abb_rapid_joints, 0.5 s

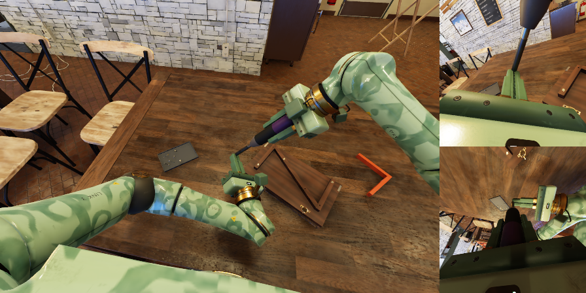R joints 61 33 -50 105 115 -101 -26, 464 -68 1042, 0 57 -82, -90 -37 -25, 33. L joints 48 2 -102 87 24 -149 -48, 453 18 914, 94 34 -8, 24 -79 -56, 2. Torso joints 367. Base. Camera 130 12 1395, 60 10 -79, 16 -99 0
T_ROB_R: MoveAbsJ [61.3,33.4,-50.0,104.7,115.2,-101.2,-26.0], vmax, fine, tool0;
T_ROB_R: g_MoveTo 32.8;
T_ROB_L: MoveAbsJ [48.0,2.2,-101.5,86.6,23.7,-149.2,-47.6], vmax, fine, tool0;
T_ROB_L: g_MoveTo 1.6;
Set_torso [366.7];
Set_base [0.0,0.0,0.0];

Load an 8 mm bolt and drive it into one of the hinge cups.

T_ROB_R: MoveAbsJ [61.0,33.5,-49.9,105.1,114.9,-100.9,-26.1], vmax, fine, tool0;
T_ROB_R: g_MoveTo 22.4;
T_ROB_L: MoveAbsJ [47.9,2.2,-101.4,86.8,23.7,-149.5,-47.7], vmax, fine, tool0;
T_ROB_L: g_MoveTo 19.6;
Set_base [0.0,0.1,0.0];
